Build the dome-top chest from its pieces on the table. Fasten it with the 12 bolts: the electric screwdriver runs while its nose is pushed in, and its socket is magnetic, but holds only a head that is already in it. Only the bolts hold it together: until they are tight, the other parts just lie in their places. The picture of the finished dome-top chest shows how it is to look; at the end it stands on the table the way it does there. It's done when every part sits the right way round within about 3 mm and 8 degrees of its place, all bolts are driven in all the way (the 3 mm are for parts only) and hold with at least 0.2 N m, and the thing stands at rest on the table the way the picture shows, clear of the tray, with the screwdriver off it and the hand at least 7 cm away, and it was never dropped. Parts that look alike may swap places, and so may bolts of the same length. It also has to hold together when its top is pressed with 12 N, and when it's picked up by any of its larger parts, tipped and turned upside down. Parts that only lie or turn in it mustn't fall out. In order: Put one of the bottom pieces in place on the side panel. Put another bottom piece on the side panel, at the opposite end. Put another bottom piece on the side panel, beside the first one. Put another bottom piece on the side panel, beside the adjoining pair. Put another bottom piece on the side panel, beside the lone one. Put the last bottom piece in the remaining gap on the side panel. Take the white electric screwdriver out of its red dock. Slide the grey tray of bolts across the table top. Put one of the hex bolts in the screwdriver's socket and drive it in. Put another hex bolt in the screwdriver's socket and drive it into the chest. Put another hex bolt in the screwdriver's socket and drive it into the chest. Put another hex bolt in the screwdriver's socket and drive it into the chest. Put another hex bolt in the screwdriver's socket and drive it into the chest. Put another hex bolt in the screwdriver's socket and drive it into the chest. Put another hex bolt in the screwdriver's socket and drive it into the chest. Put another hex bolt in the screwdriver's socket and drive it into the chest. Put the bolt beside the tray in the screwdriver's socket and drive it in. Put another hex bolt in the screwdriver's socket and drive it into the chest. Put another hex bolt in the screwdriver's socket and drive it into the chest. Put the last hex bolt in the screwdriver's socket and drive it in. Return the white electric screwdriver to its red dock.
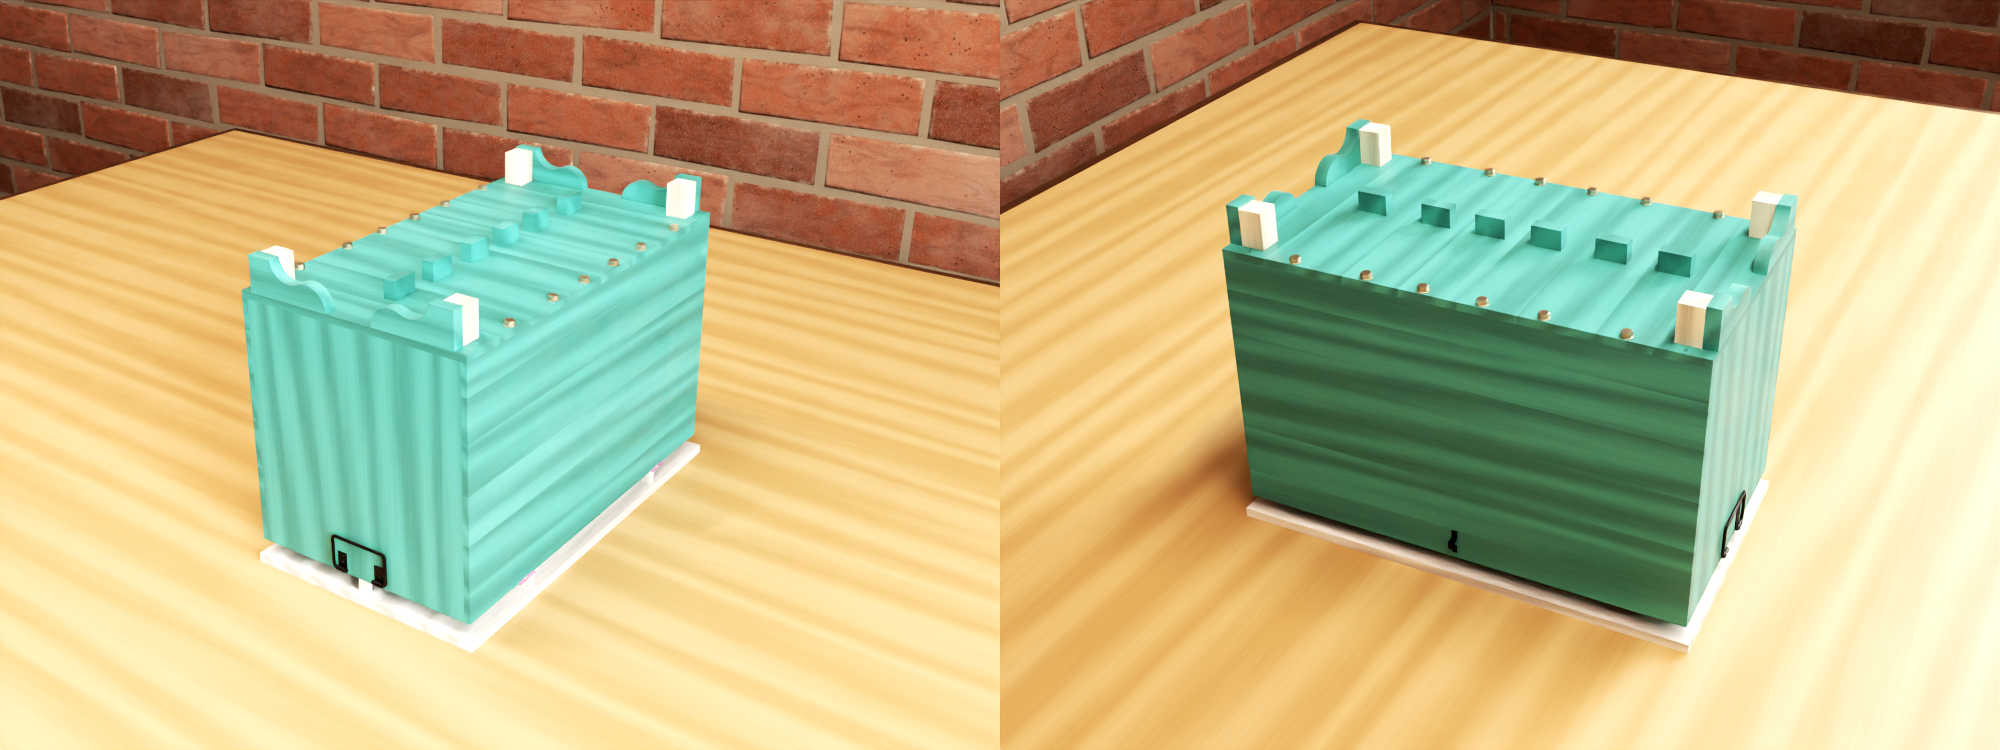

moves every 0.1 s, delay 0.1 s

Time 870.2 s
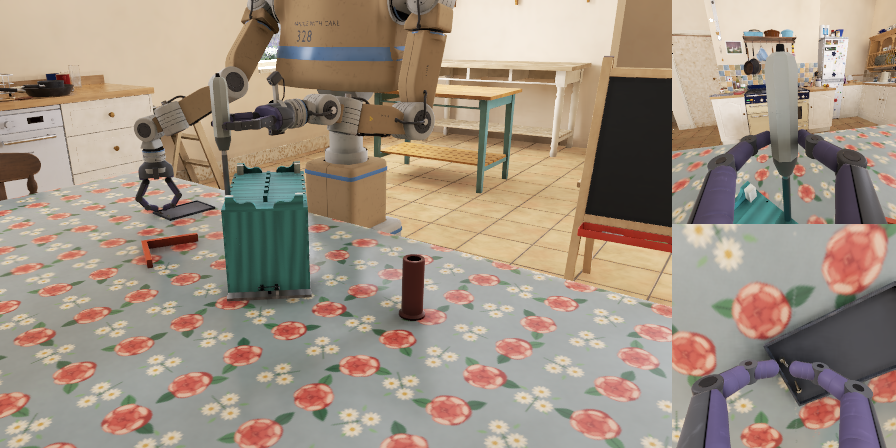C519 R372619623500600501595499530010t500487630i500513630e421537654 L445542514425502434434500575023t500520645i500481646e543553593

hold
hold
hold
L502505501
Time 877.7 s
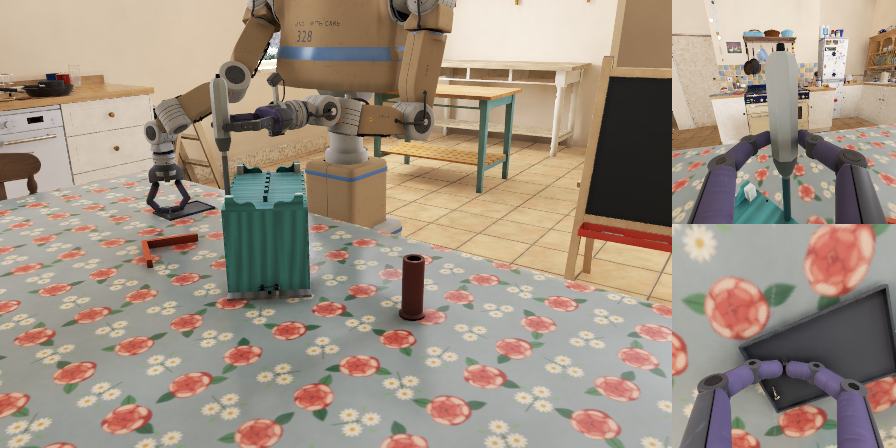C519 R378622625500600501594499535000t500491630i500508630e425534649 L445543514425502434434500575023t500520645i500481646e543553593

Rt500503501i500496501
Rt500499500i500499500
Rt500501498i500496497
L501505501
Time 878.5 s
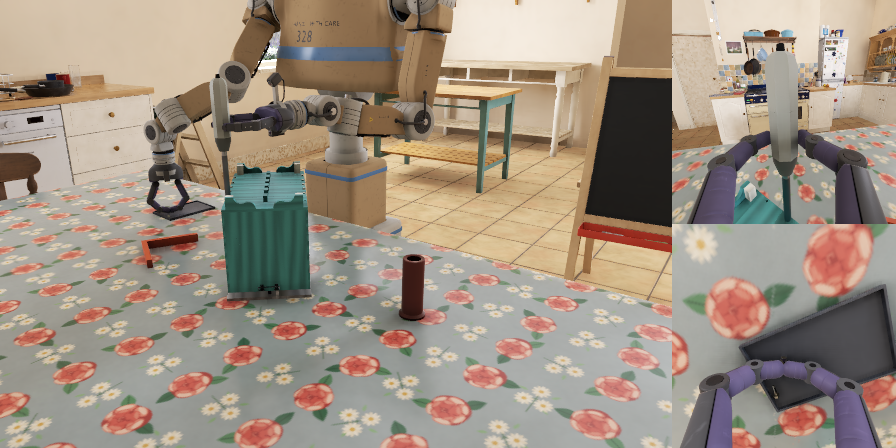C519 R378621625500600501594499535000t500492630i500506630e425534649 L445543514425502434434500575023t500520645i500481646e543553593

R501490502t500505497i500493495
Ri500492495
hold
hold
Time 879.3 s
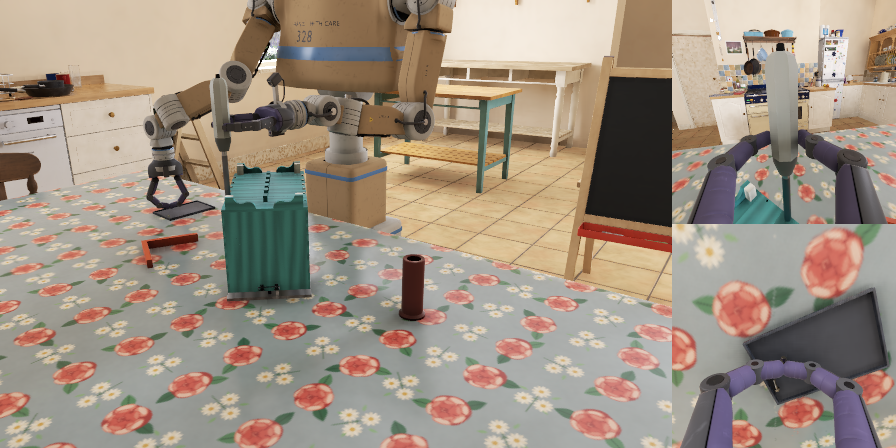C519 R378619625500600501594499535000t500493630i500506630e426534648 L445543514425502434434500575023t500520645i500481646e543553593

hold
Rt500503498i500495497
Rt500502499
hold
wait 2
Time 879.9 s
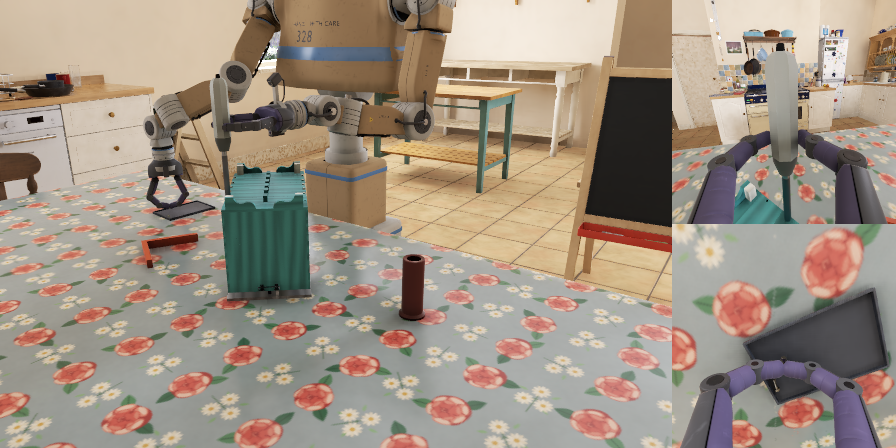C519 R378619625500600501594499535000t500493630i500506630e426534648 L445543514425502434434500575023t500520645i500481646e543553593

hold
hold
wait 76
Re501504505
R500498501e502510510
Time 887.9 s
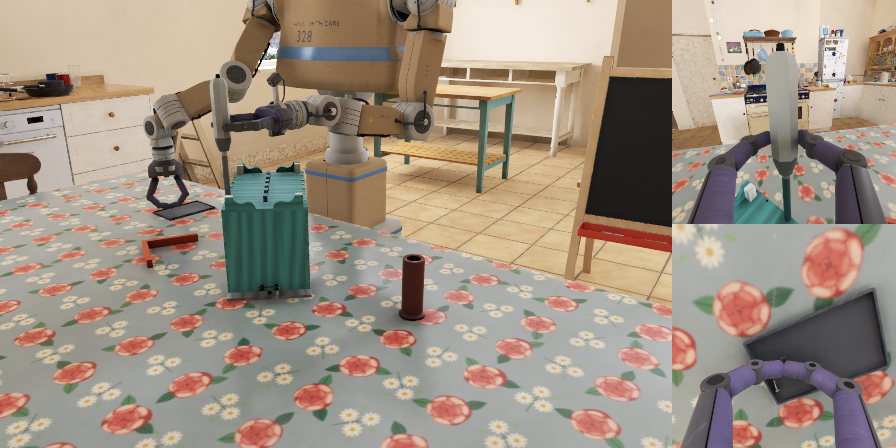C519 R378619625500600501594499535000t500493630i500506630e426534648 L445543514425502434434500575023t500520645i500481646e543553593

Ri500495496e502513514
Ri500494496e502513516
Rt500503499e502512516
Ri500493495e502512517
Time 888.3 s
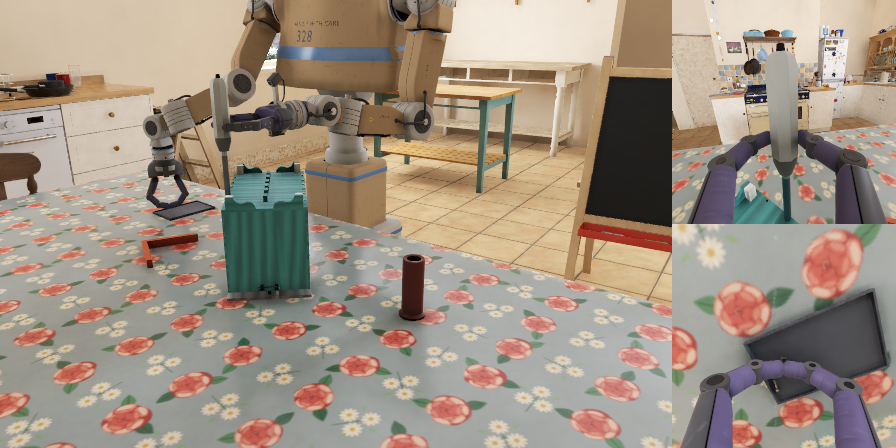C519 R378619625500600501594499535000t500493630i500506630e427539655 L445543514425502434434500575023t500520645i500481646e543553593

R502499500t500504498i500492495
Ri500492494
hold
hold
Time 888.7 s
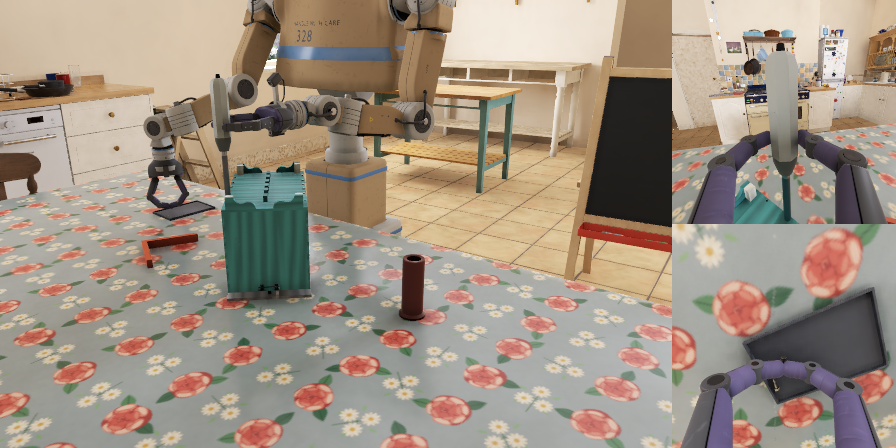C519 R378619625500600501594499535000t500493630i500506630e427541658 L445543514425502434434500575023t500520645i500481646e543553593

hold
hold
hold
hold
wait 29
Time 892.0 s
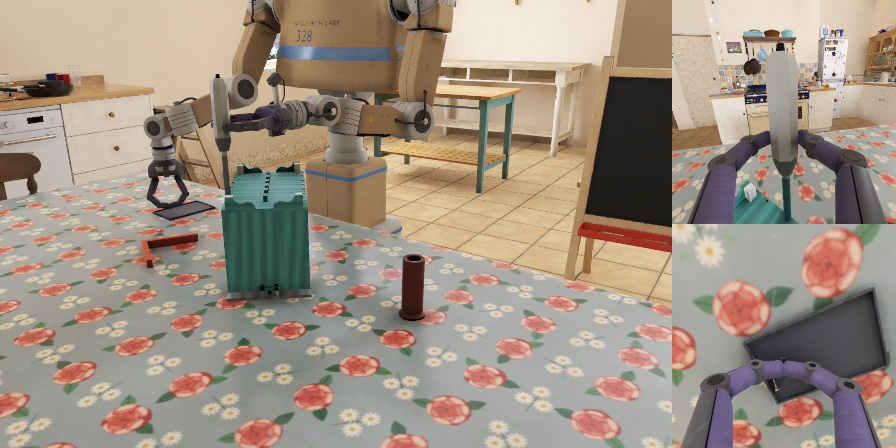C519 R378619625500600501594499535000t500493630i500506630e427541658 L445543514425502434434500575023t500520645i500481646e543553593

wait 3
R501497501500499501500 L501504501501499499500
R501489501498494501500 L501499502501494499500
R502479500496489502500e504511515 L500492502501490499500
R505471499493482504500 L500487503501492499500
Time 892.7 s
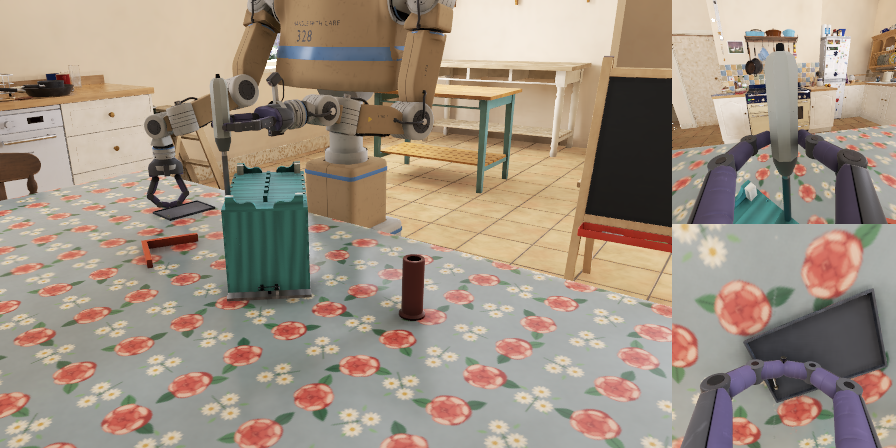C519 R379617625500600500592500538000t500493630i500506630e428542659 L445542514427502432432499573023t500520645i500481646e542553594

R509467497491475506500 L500482502
R513467494491471507500 L502476501500501502500
R516469491491470508500 L503477501501504503500
R518471489492470509500 L503478501503508507500
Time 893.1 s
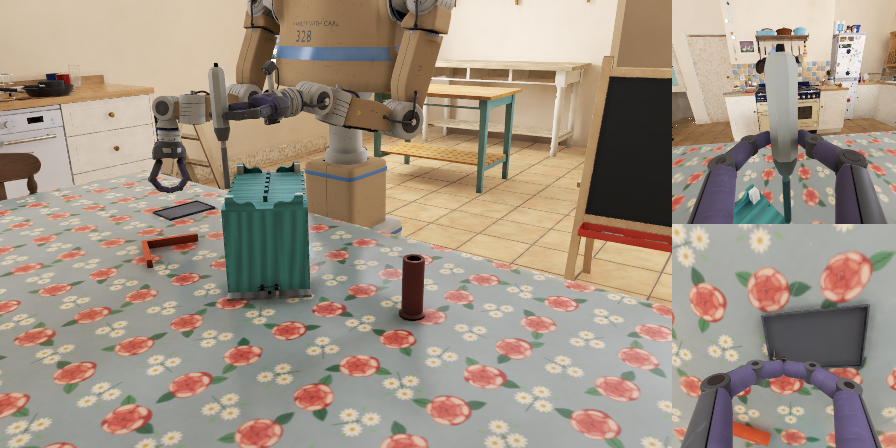C519 R382604623493599486572515568000t500493630i500506630e430550674 L445535514431503428428498569023t500520645i500481646e538553596

R519473488492470511500 L504480501505510511500
R520474487493470512500 L505485502507512513500
R520475486494471512500 L505490504507512513500
R521476485495470513500 L504494505508511513500
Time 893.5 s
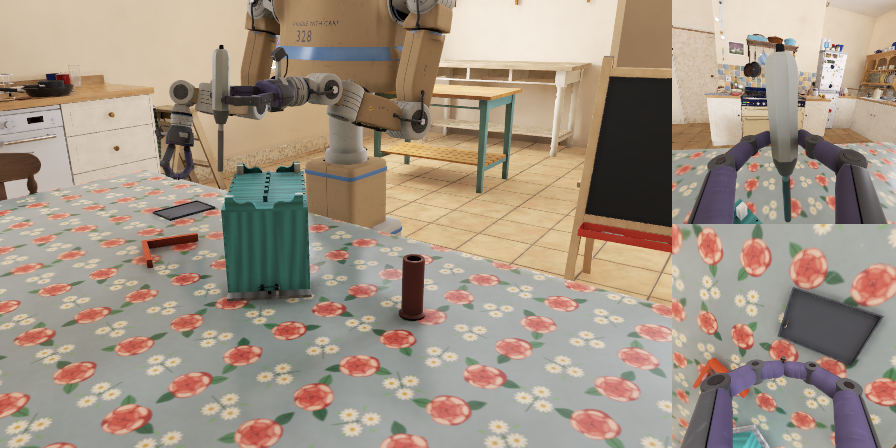C519 R390593617486595472535531588000t500493630i500506630e432553682 L446529515421497439440483578023t500520645i500481646e544553590

R520477485496470514500 L503497506508509512500t500474488
R521478484497471515500 L503498506508509512500
R521480483498472515500 L504500506508508512500
R523481482499472516500 L504501506509508511500
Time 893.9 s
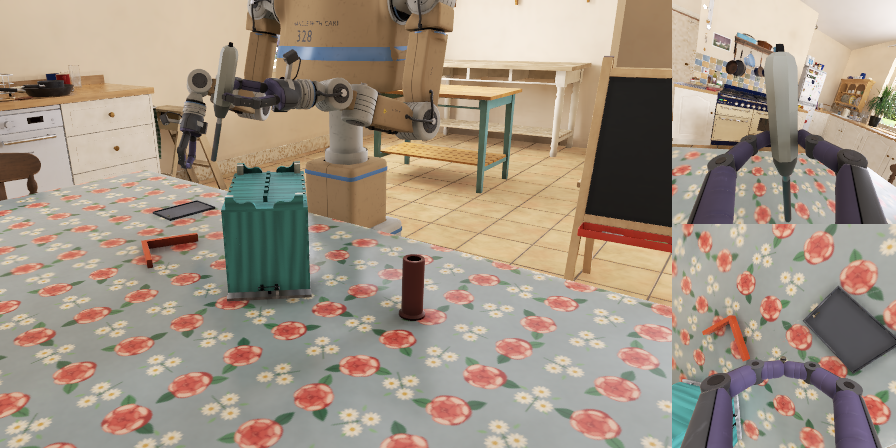C519 R398585611481590461490538592000t500493630i500506630e433554686 L447528517415489449455465582023t500520645i500481646e547553589

R523481482500472516500 L504501507509509511500
R522482481500473516500 L504501506509509510500
R522482479501472516500 L504503506509509510500
R522482478503473516500 L503504506508509510500
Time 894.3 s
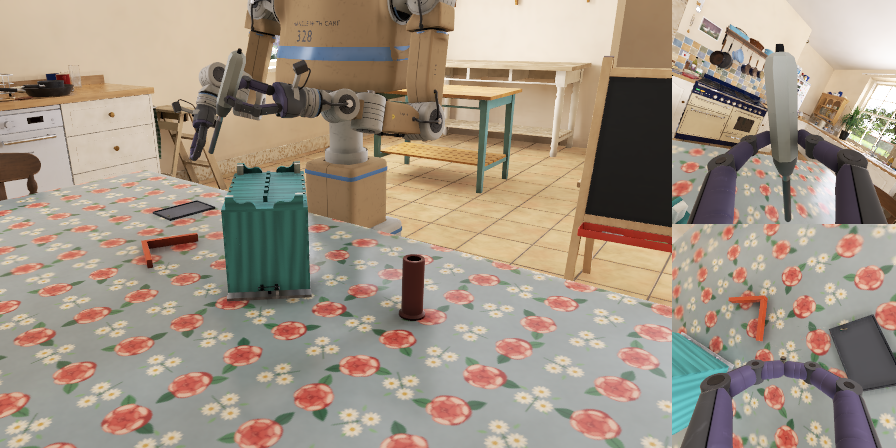C519 R407578603478586453447530580000t500493630i500506630e428553686 L448529520411482457472448581023t500520645i500481646e550553589

R523482478504473516500 L503504507509510510500
R524482478505472516500 L503504507509510509500
R524481478505472516500 L503504507509510509500
R524480477506473516500 L503505507509510509500
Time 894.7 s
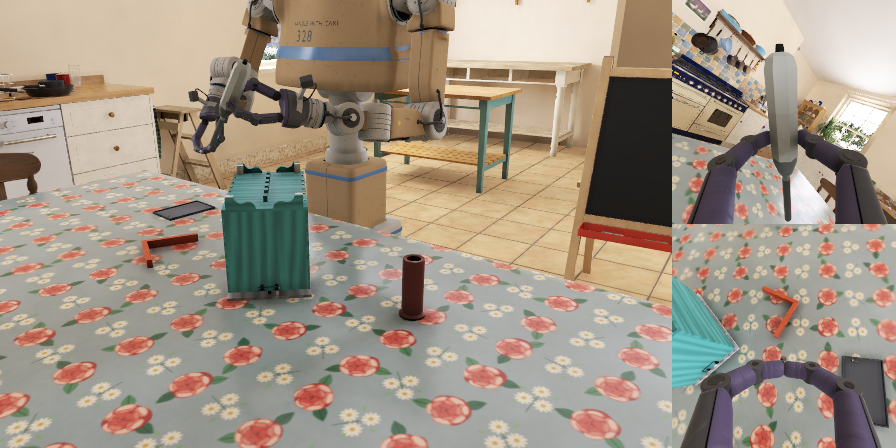C519 R416572594476583450416508554000t500493630i500506630e421549679 L449531522409474467490436576023t500520645i500481646e551553587

R525479474506473517500 L502506508509511508500
R525479472507473516500 L502506508509511507500
R524479470508473516500 L501505508509511507500
R522479468508474515500 L501506509510512507500
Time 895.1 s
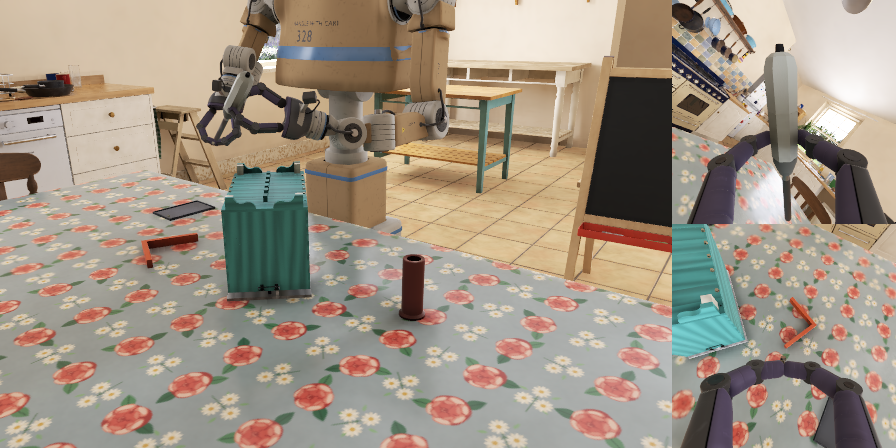C519 R424565584475582449404486524000t500493630i500506630e420545670 L450534525408468476507428569023t500520645i500481646e551552585

R519481469507476514500 L501506510509512507500
R515484474505482510500 L500505510508511506500
R511487480503487507500 L498504511507510505500
R506493490501493503500 L496503512504506503500
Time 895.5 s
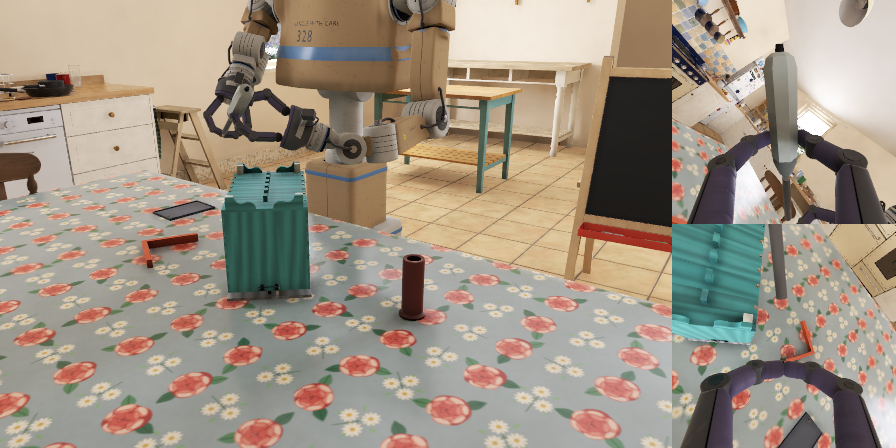C519 R432558571476583450407466489000t500493630i500506630e427540656 L450537529409461486525421556023t500520645i500480646e551551582

L496502511
L497501509
hold
hold
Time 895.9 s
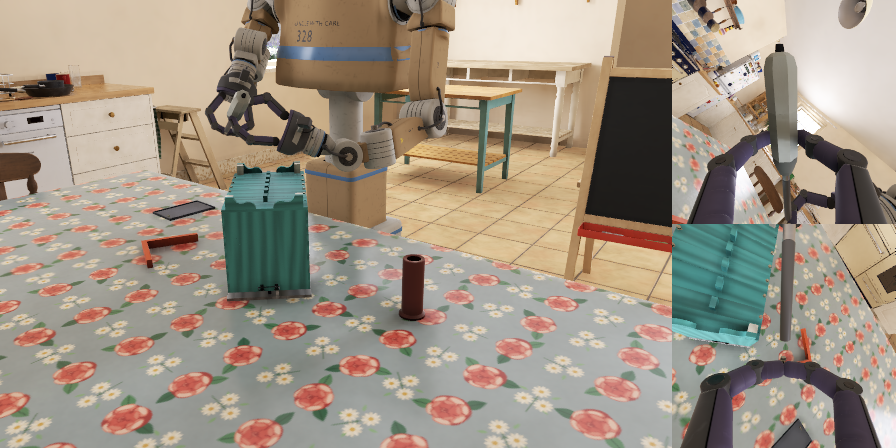C519 R433556569476583449408464483000t500493630i500506630e429539654 L449539532409459489530420551023t500520645i500480646e550551582

hold
hold
hold
hold
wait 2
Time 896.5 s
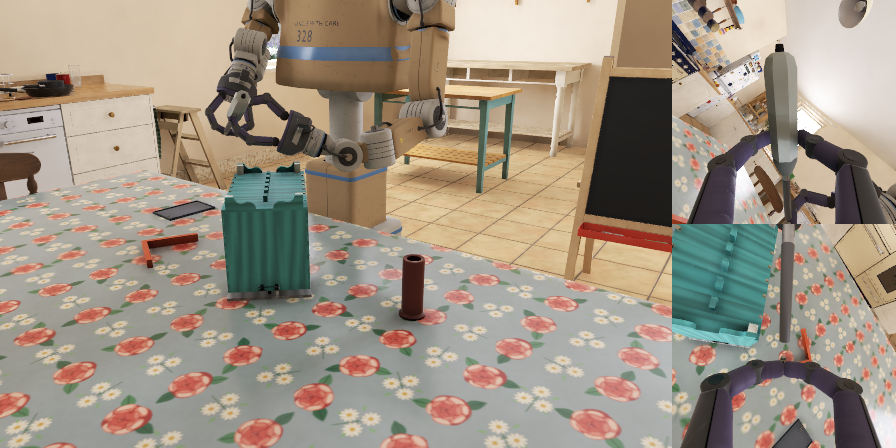C519 R433556568476583449408464483000t500493630i500506630e429539654 L449539532409459489530420552023t500520645i500480646e550551582

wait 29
R500498502500500501500
R500498502499501502500 L499499504
R500498501498502504500 L499500506
R501499501498503505500 L498500507
R500499502498503505500 L498500507
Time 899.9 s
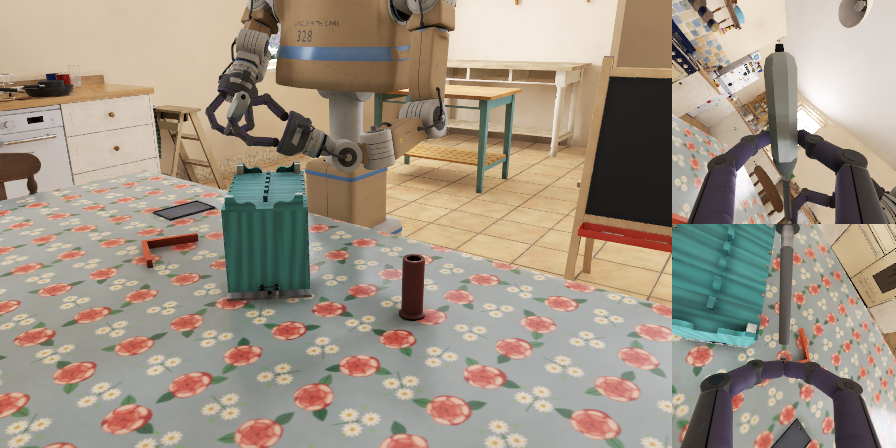C519 R433556568472581448410460486000t500493630i500506630e425537653 L449539533409459489530420552023t500520645i500480646e549551583

R500499502499502503500 L499500507
R500498502
L500498503
hold
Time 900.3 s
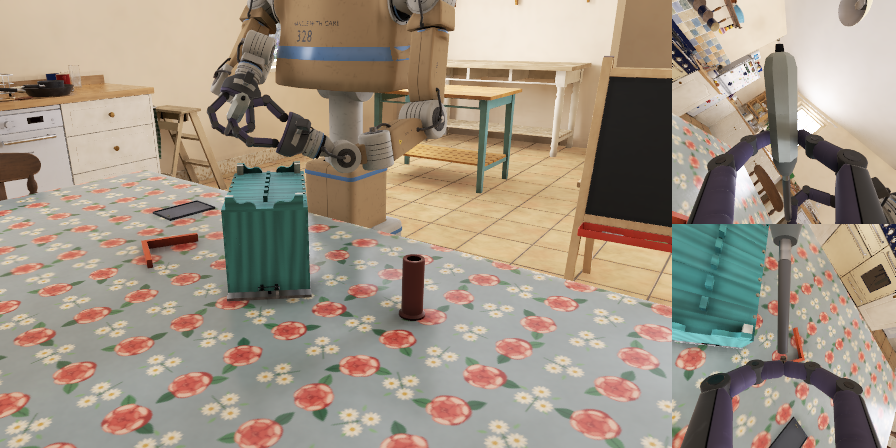C519 R433556568468579448411456488000t500493630i500506630e424536652 L448540535409459489530420552023t500520645i500480646e550551584

L499498502
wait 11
L500498502
L499498503
L499498504
L498499505
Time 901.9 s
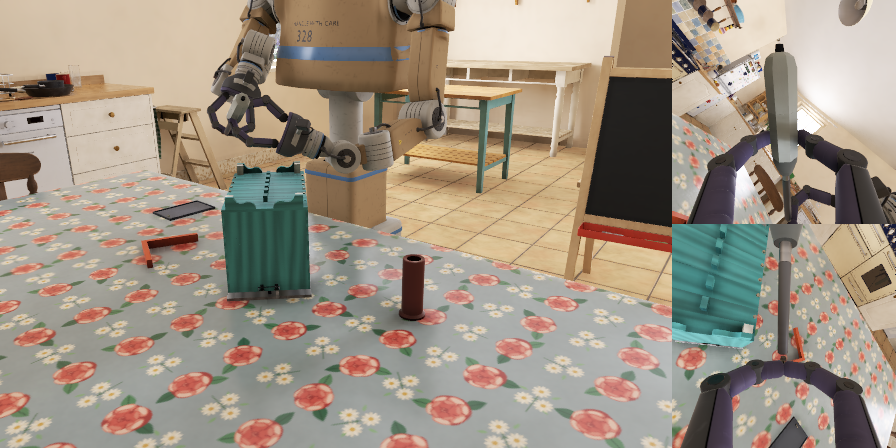C519 R433556569468579448411456488000t500493630i500506630e424536652 L448540535409459489530420552023t500520645i500480646e549551584

L499499505
L499499506
L499499505
hold
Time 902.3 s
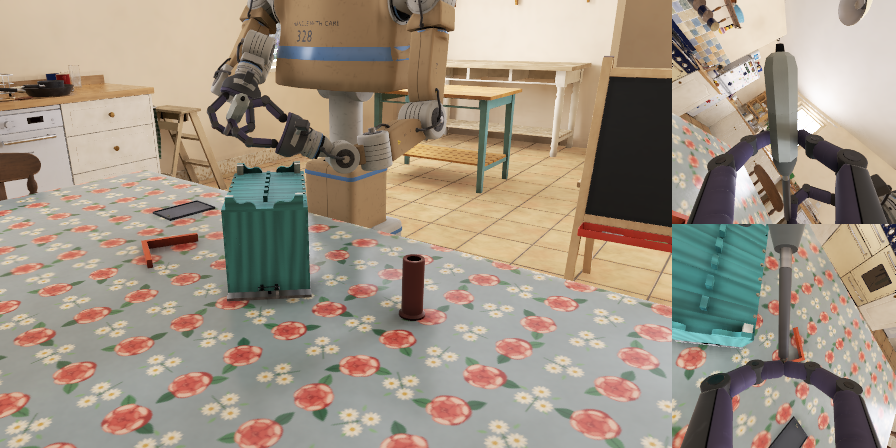C519 R433556569468579448411456488000t500493630i500506630e424536653 L448541537409459489530420552023t500520645i500480646e549552585

L499499503
hold
L499498503
hold
L499498503
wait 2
Le494500501
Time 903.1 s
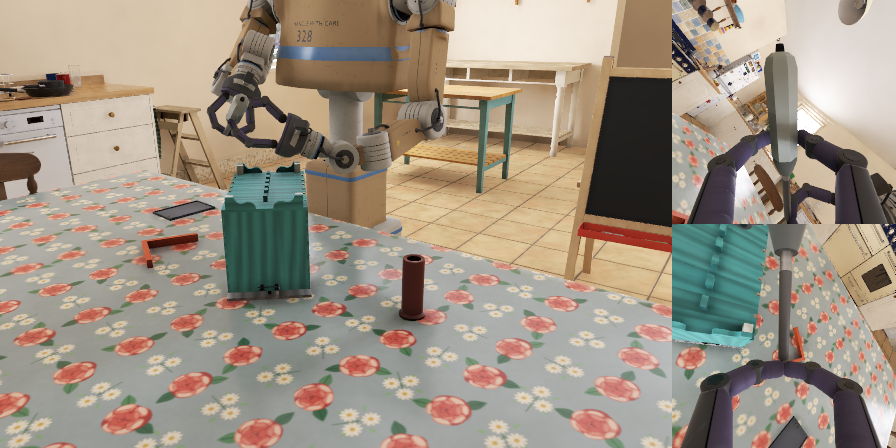C519 R433557569468579448411456488000t500493630i500506630e424536653 L447541537409459489530420552023t500520645i500480646e549552585

hold
hold
hold
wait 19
R501497501499501503500 L499498504501500497500
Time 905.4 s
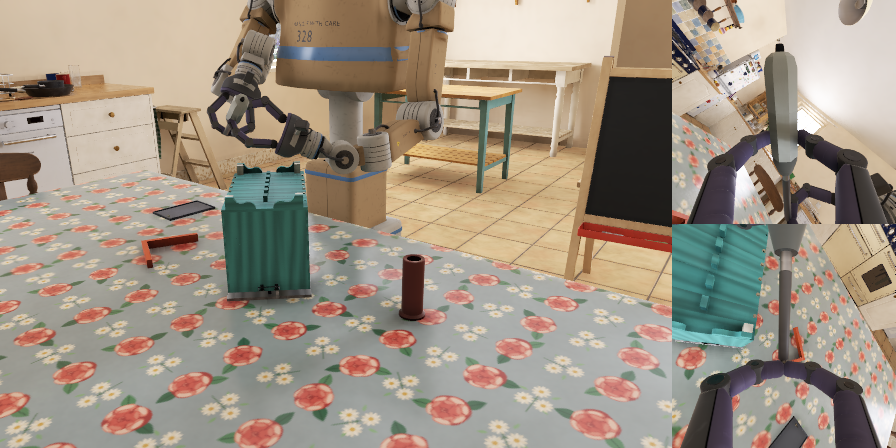C519 R433557569468579448411456488000t500493630i500506630e424536653 L447541537409459489530420552023t500520645i500480646e548552586

R501498501498502506500 L499497504502498494500
R501498501497503507500 L500497504503497493500
R502498501497503506500 L501497504502497494500
R501498501
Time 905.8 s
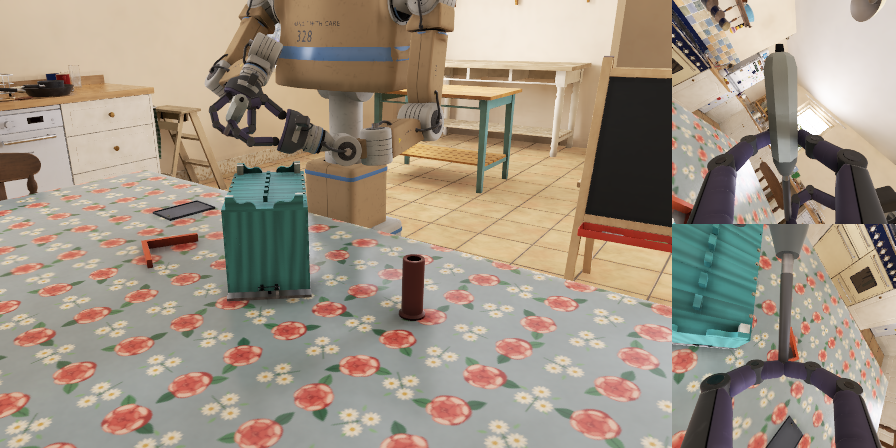C519 R434556569460574447414449493000t500493630i500506630e420532650 L447541537407467484521416550023t500520645i500480646e549554591

R500499501500500499500 L500498502500500501500
R500499500502498495500 L499498502499502504500
R500499501503497493500 L499499502497504507500
R500498501503496492500 L499499502496505508500
